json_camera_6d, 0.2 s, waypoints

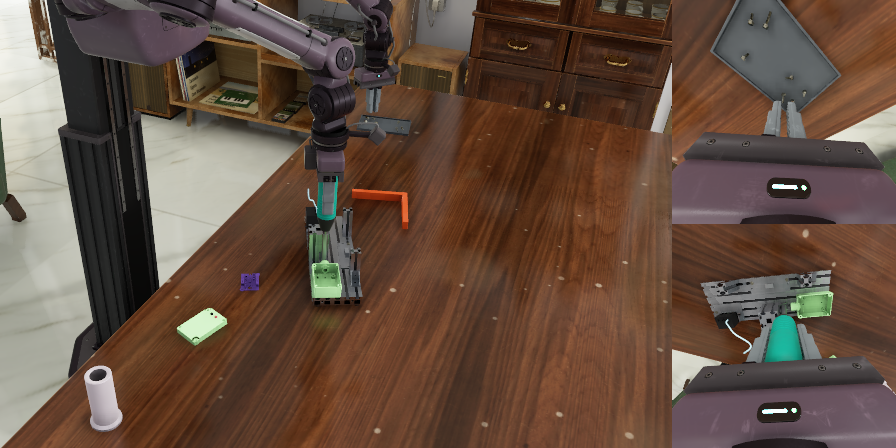R -17 -42 1355, -5 84 54, 9 54 -84, 36. L 106 -339 2074, -4 84 54, -89 21 -40, 8. Base. Camera 873, 4 -84 -54
{"right": {"position": [-0.017, -0.042, 1.355], "rotation": [0.995, -0.008, 0.099, 0.088, 0.537, -0.839], "gripper": 0.036}, "left": {"position": [0.106, -0.339, 2.074], "rotation": [0.451, 0.499, -0.740, -0.891, 0.213, -0.400], "gripper": 0.008}, "base": [0.000, 0.000, 0.000]}

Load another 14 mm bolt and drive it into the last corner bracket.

{"right": {"position": [-0.017, -0.038, 1.358], "rotation": [0.995, -0.009, 0.098, 0.087, 0.542, -0.836], "gripper": 0.026}, "left": {"position": [0.107, -0.340, 2.074], "rotation": [0.451, 0.499, -0.740, -0.891, 0.213, -0.400], "gripper": 0.009}, "base": [0.000, 0.000, 0.000]}
